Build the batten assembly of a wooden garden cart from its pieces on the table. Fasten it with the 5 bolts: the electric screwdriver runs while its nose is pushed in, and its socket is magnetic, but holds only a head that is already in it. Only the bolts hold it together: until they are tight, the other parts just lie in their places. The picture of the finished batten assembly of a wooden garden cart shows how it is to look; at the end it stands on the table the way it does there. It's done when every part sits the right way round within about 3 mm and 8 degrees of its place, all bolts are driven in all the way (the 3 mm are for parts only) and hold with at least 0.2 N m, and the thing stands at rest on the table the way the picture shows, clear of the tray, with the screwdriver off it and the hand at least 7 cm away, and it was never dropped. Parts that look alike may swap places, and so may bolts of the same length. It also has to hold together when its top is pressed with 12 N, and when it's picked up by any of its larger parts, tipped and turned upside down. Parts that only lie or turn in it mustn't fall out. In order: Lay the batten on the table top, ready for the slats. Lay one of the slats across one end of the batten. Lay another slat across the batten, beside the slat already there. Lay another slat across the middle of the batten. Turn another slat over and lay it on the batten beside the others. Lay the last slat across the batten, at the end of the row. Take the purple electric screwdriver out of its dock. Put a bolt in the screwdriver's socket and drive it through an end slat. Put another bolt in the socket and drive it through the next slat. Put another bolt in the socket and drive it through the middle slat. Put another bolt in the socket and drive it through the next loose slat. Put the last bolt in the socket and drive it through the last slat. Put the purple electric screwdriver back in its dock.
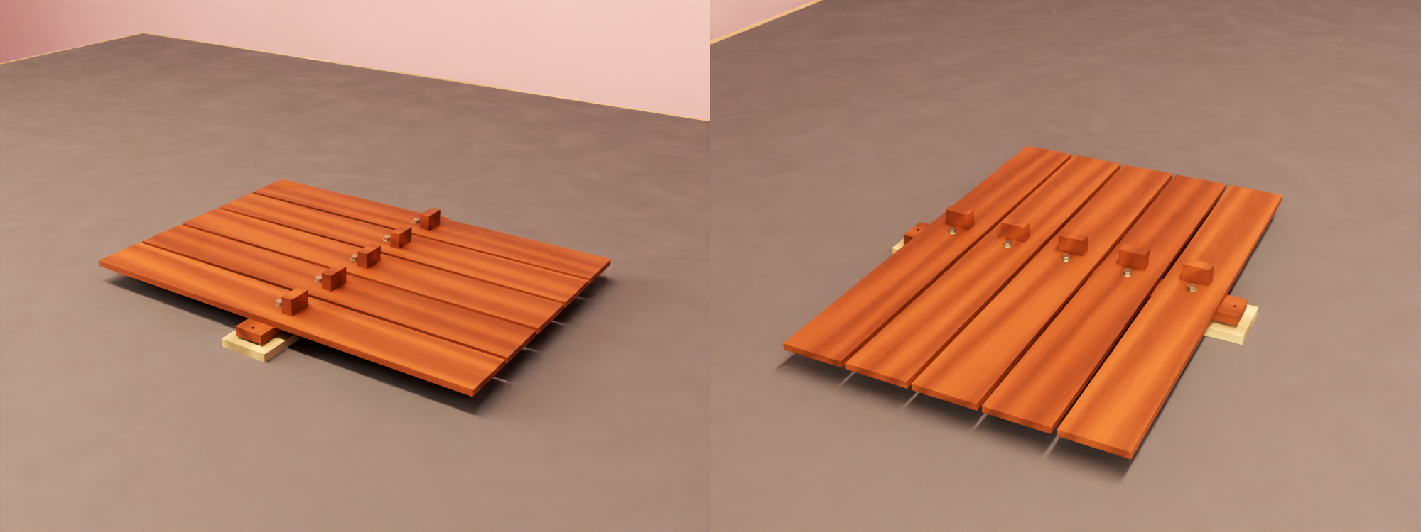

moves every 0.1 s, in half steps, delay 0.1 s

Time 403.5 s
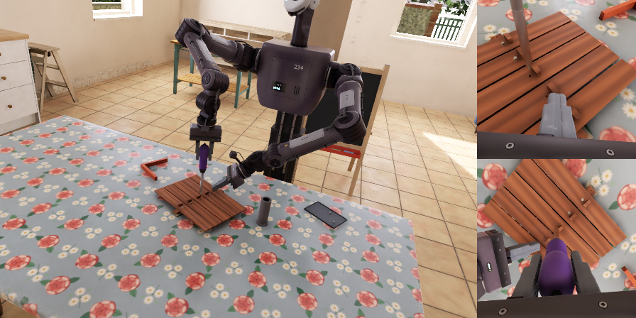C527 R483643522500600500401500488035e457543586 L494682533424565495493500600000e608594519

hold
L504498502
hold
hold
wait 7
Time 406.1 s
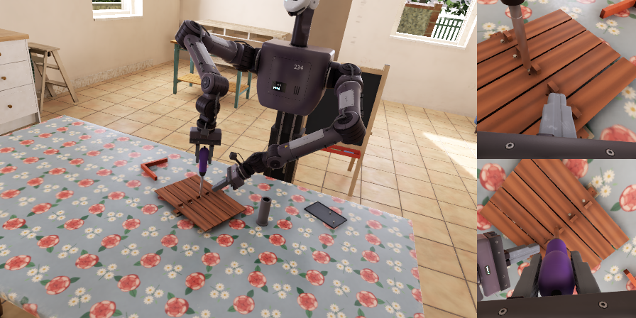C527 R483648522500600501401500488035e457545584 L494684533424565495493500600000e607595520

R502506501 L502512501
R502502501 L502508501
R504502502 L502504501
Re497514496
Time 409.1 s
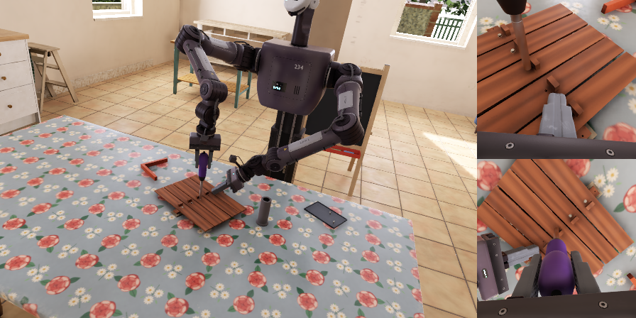C527 R483652522499600501401499488035e457549583 L494686533424564495493500600000e607597521

hold
hold
R502506501
hold
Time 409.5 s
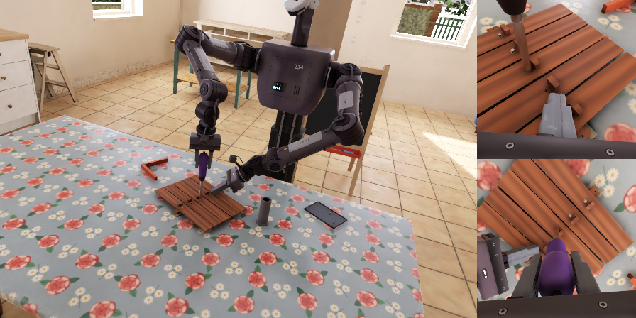C527 R483652522499600501401499488035e457549583 L494686533424564495493500600000e607597521

R504506502
hold
hold
R502506501
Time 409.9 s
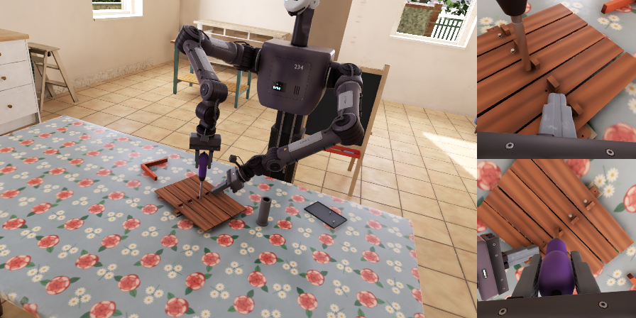C527 R483652522499600500401499488035e457549583 L494686533424564495493500600000e607597521

hold
hold
R501508503
hold
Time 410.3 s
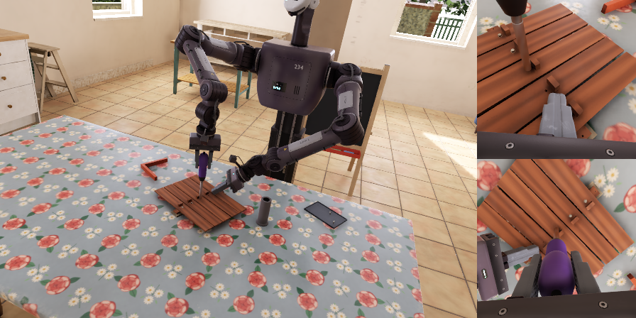C527 R483652522499600500401499488035e457549583 L494686533424564495493500600000e607597521

R504506502
R504506502
R502508501
hold
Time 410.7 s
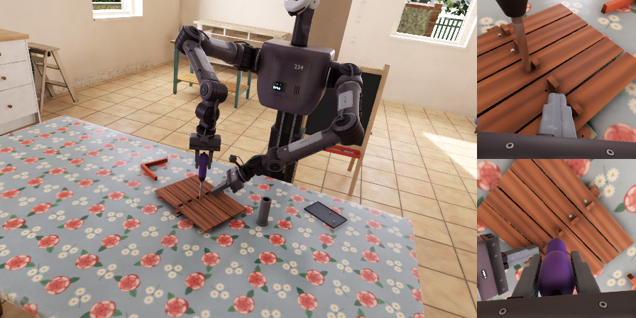C527 R483652522499600500401499488035e457549583 L494686533424564495493500600000e607597521

hold
hold
R503508504
hold
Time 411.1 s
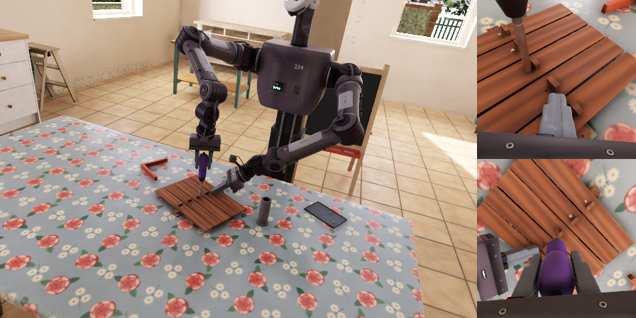C527 R483652522499600500401499488035e457550583 L494686533424564495493500600000e607597521

hold
R502508501
hold
hold
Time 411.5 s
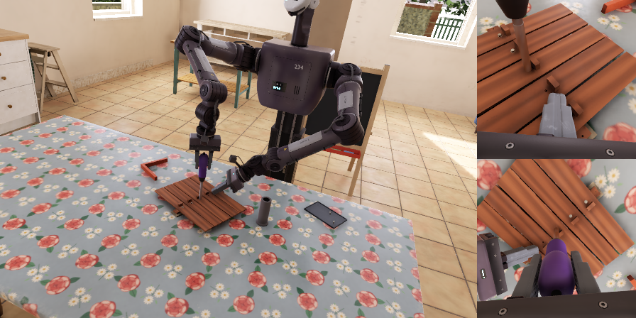C527 R483653522499600500401499488035e457550583 L494686533424564495493500600000e607597521

hold
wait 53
R503502504
R503496504
R503482504
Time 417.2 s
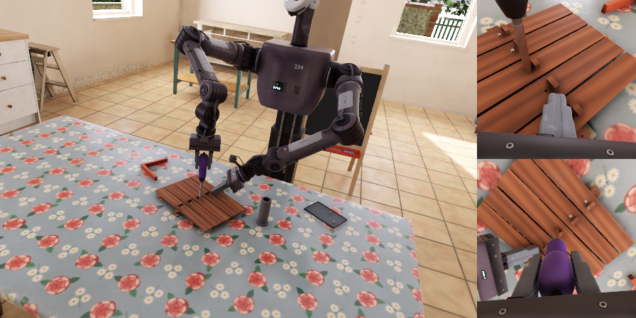C527 R483652522499600500401499488035e457549583 L494686533424564495493500600000e607597521

R504464504
R509442509 L507496499
R513428513 L515488501e505486494
R519422521 L530476502499500497500
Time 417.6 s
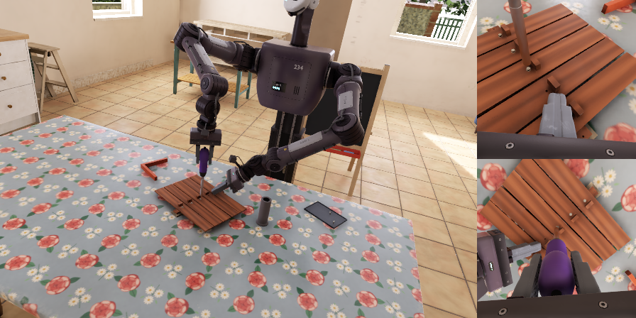C527 R484641523500600500401500488035e456544587 L495685533424565495493500600000e608595520

R522422527e503462520 L550468503501500494514
R524432528 L566470502501500485506
R522444522 L577478499500500473500
R517460515 L582490497505498460500
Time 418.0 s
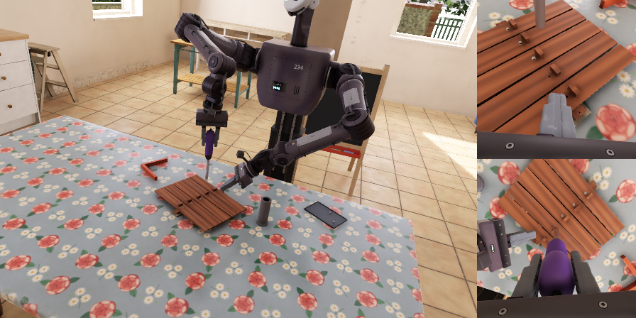C527 R488628528500600499401500488035e455537592 L506680533430571495493500600005e616586516

R511474510e510480503 L587502492507496447495
R505486507 L584506489507486445500
L577506490508474448500e459468497
L567504496512462454500
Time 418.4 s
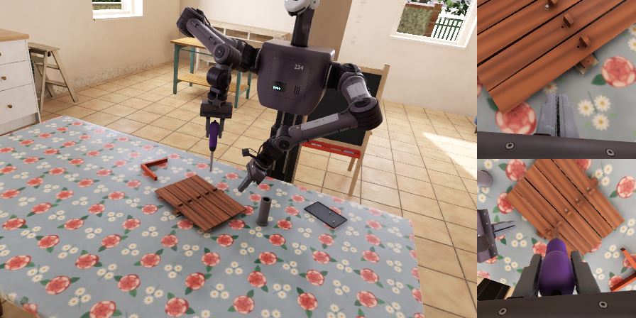C527 R490623530500600500401500488035e456534594 L527680531465594495482499598002e613577515

R502496501 L557502498510450462500
L553502498511444470500
L553500498513440475500
L549498496513438479500
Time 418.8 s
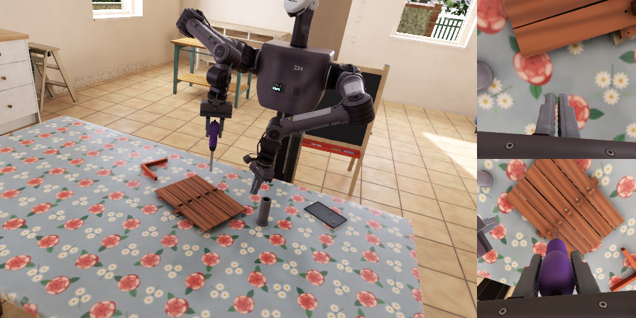C527 R490623530500600500401500488035e456534594 L538681530488599495448498586004e609577515

L548500498510436485504
L547500499507438490500
L547500497505438494500
L547500497504436497500e538508499
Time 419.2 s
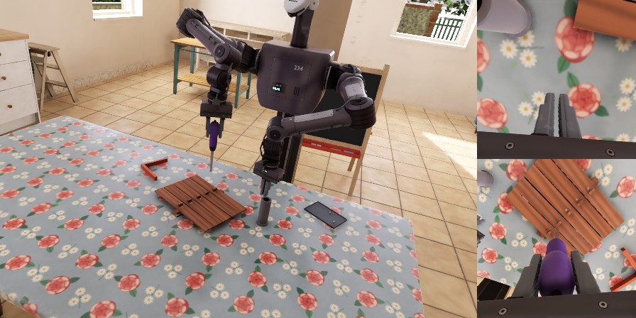C527 R490623530500600500401500488035e456535594 L548681529500600499414500551005e614580515

Re504494493 L545500496500436500500
L545500496500436500500
L543502495500434500504
L544502498500434500500
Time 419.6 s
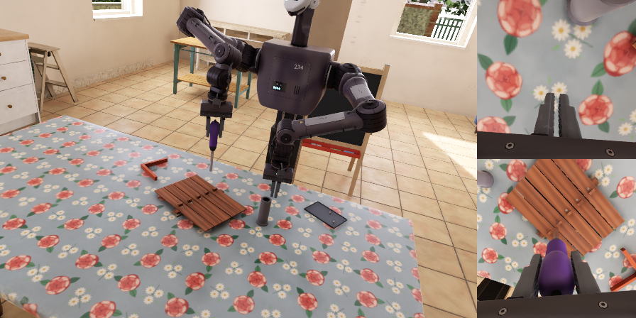C527 R490623530500600500401500488035e456534594 L558681528500600500400500503005e625582516

L544500498500434500500
L547500497500434500500
L547500497500434500500
L545500496500434500500
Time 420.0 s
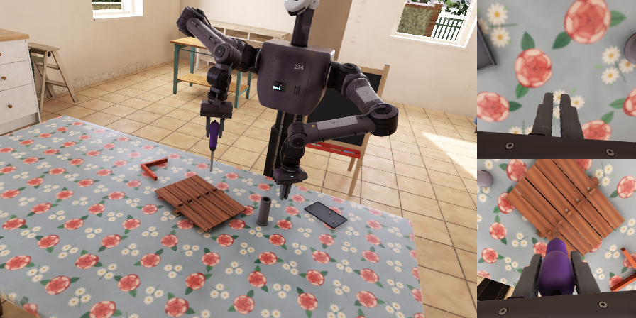C527 R490623530500600500401500488035e456534594 L569681527500600500415500447008e636584518

L545500496500436500500
L544500493500436500500
L543502495501436498500e536498514
L545502496501436498500
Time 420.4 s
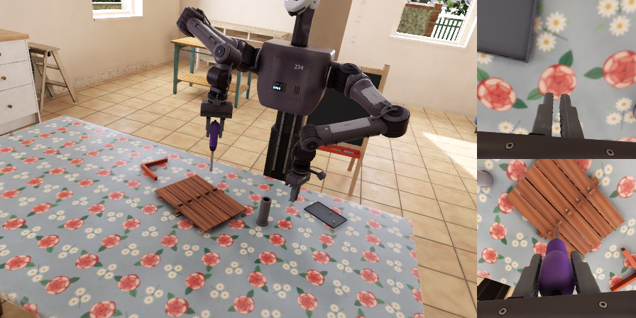C527 R490623530500600500401500488035e456534594 L578681526500600500446500416008e647584522

L545500496500436500500
L544498498500434500500
L546500498500434500500
L546500498498436499500
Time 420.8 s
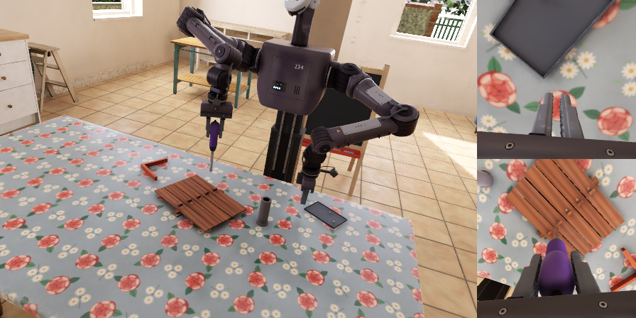C527 R490623530500600500401500488035e456534594 L588682525500600500494500400008e657584527

L544498498500436500500
L545496496500434500500
L545496496500434500500e532488521
L544498498500434500500
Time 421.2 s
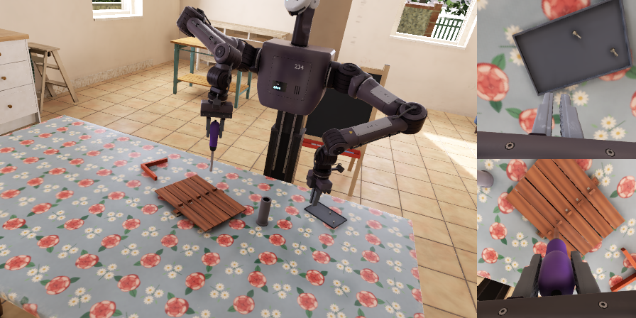C527 R490623530500600500401500488035e456534594 L598681524500600500543500410008e666582533

L542500497500434500500
L542502497500436500500
L542500497500438500500
L539498497500442500500
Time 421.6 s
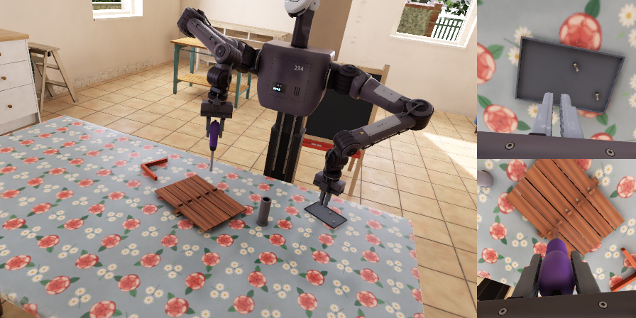C527 R490623530500600500401500488035e457534594 L608682523500600500585500448008e673580540

L534500499500448500500
L525500499500460500500
L516498499500474500500
L509498500500486500500
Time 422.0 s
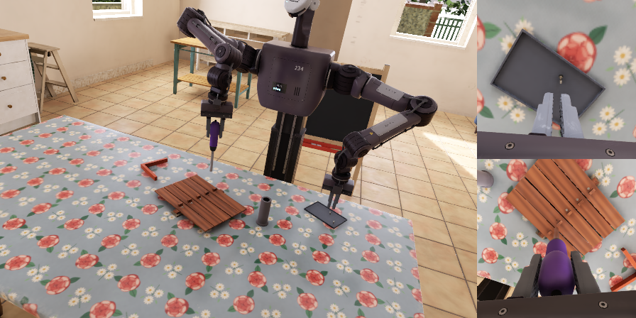C527 R490623530500600500401500488035e457534594 L614682522500600500597500475008e677579544

hold
hold
hold
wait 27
L500508504
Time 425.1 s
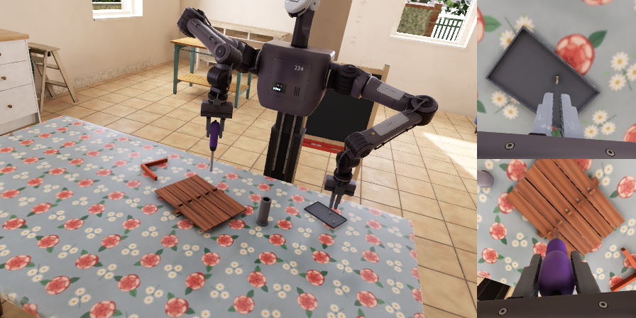C527 R490623530500600500401500488035e457534594 L614682522500600500598500479008e677579544

L501520507
L500532509500498500500e488506487
L501540507
L503534504
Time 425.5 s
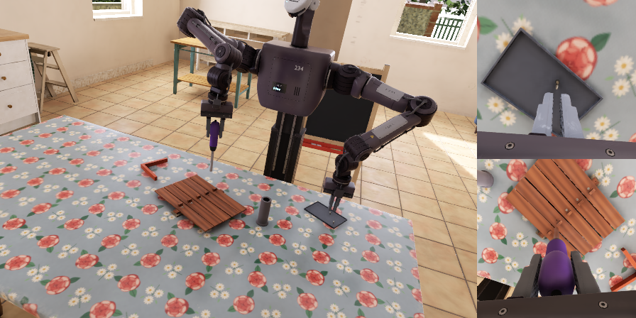C527 R490623530500600500401500488035e457534594 L615689523500600500598500479008e675580543

L500526504
L500514504
L501504503
hold
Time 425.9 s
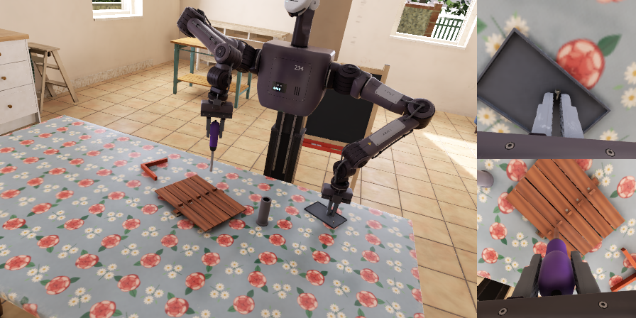C527 R490623530500600500401500488035e457534594 L615692523500600500598500479008e675582542

hold
L501504503500500500492
hold
hold
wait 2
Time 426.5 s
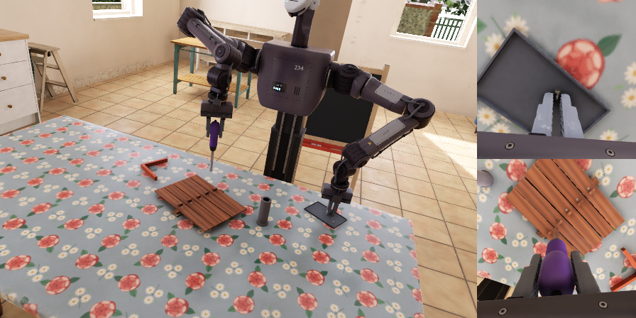C527 R490623530500600500401500488035e457534594 L615692523500600500598500479002e675582542

hold
hold
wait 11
L501502503
L502496501
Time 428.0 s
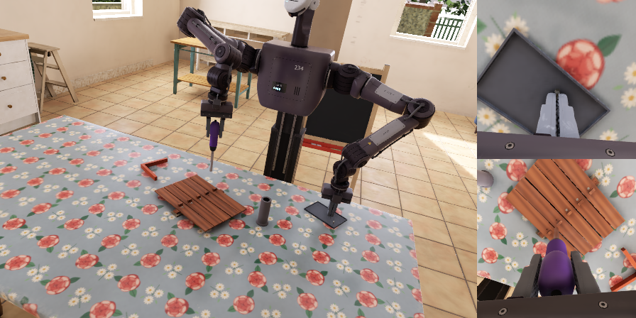C527 R490623530500600500401500488035e457534594 L615692523500600500598500479002e675582542

L502486501
R500496504 L497468501500502500500
L492456503500506500500
L485454504500518500500
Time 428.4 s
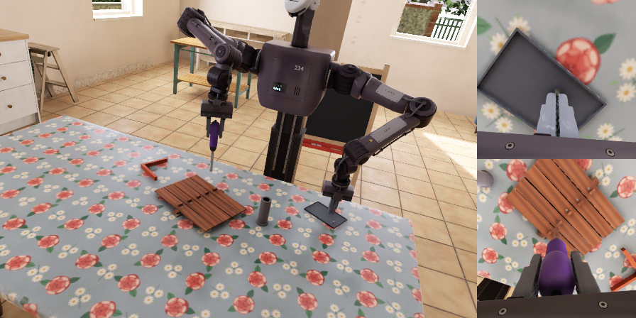C527 R490623530500600500401500488035e456534594 L614686523500600500597500477002e676580543

L475462505501530498500
L462474505499544497500
L452486507500556500500
L449492508500562500500
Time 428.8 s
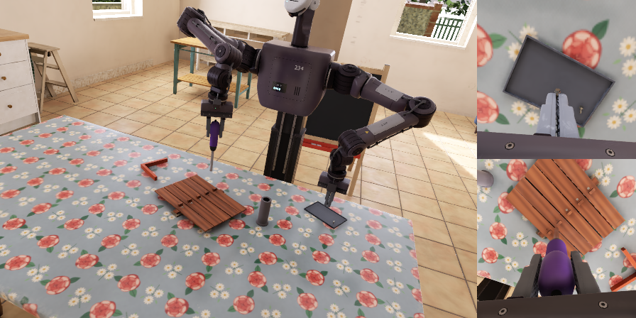C527 R490623530500600500401500488035e456534594 L606680524500600500585500447002e672581539

L453494510500562500500
L452494511500564500500e459506466
L450494510500564500500
L451494509499562502500
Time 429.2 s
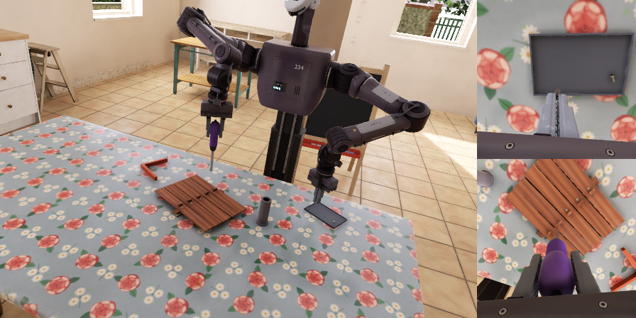C527 R490623530500600500401500488035e456533594 L595679526501600500549500413002e663582531

L453494510499562502500
L452492511500564500500
L451492513500566500500e446500466
L453492512498564499500
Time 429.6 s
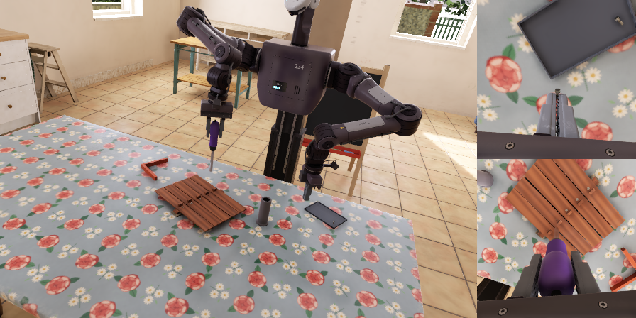C527 R490623530500600500401500488035e456534594 L583678528500600500494500400002e653584525

L456490511498562499500
L456492511500564500500e447488476
L456494511500564500500e446478475
L457494510500562500500
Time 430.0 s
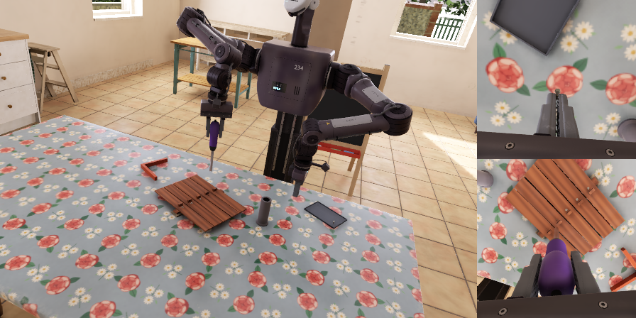C527 R490623530500600500401500488035e456534594 L575677530501600500453500412002e642581519

L459494511500562500500
L459494511499564502500
L461494507499566502500e453488487
L462492508500564500500
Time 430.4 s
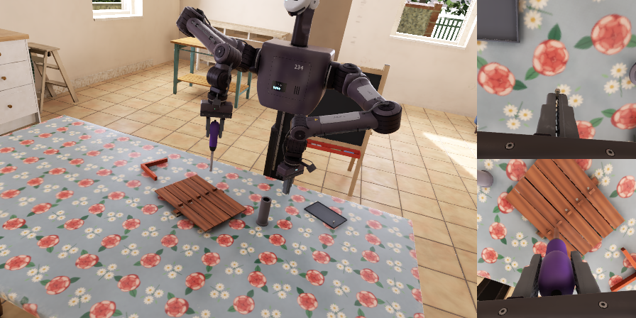C527 R490623530500600500401500488035e456534594 L564676531500600500413500451002e631579516

L462490508500562500500
L463492506500564500500
L462492505500566500500
L462492503500564500500
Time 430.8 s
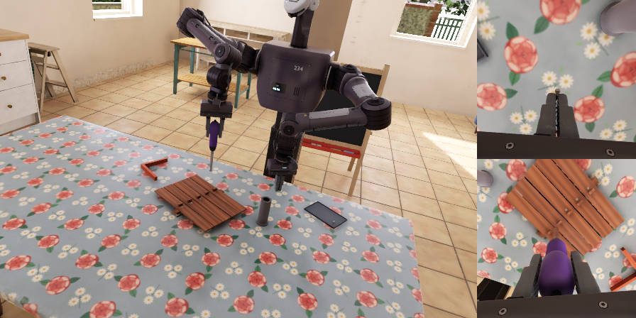C527 R490623530500600500401500488035e456534594 L555674532501600500400501499002e621577515

L463496502500562500500
L463496502499564502500e457484501
L463494502499564502500
L464494500498562504500
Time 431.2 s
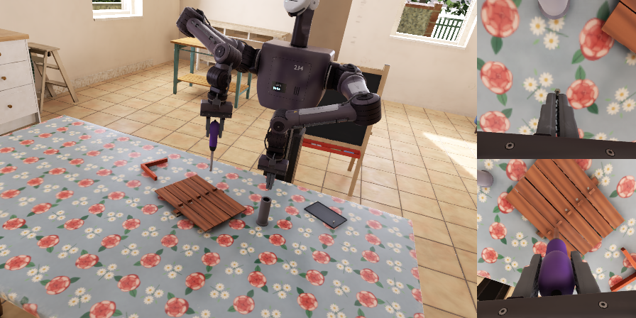C527 R490623530500600500401500488035e456534594 L547673531500600499411500546002e612574515

L464496500494562508500
L463496497488560514500e490498502
L463496497484558519500
L463496497483556525500
